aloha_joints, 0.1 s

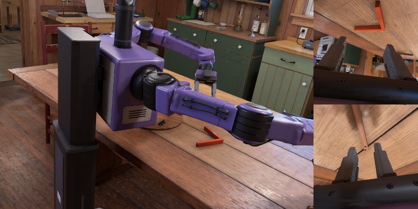R joints 97 71 72 62 -67 -73 33, 576 -625 76, 32 -12 -94, 36 93 0, 31. L joints 105 31 65 81 -3 -83 -66, 501 33 148, -37 -62 -69, 87 -50 -1, 69. Torso joints 656. Base. Camera -414 -996 639, 50 78 -38, 86 -49 12
[1.832, 0.546, 1.139, 1.414, -0.047, -1.443, -1.155, 0.73, 1.698, 1.247, 1.260, 1.089, -1.167, -1.276, 0.570, 0.33, 0.656, 0.000, 0.000, 0.000]

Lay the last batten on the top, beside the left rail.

[1.832, 0.545, 1.139, 1.411, -0.046, -1.444, -1.155, 0.74, 1.645, 1.204, 1.245, 1.017, -1.147, -1.209, 0.523, 0.33, 0.656, 0.000, 0.000, 0.001]
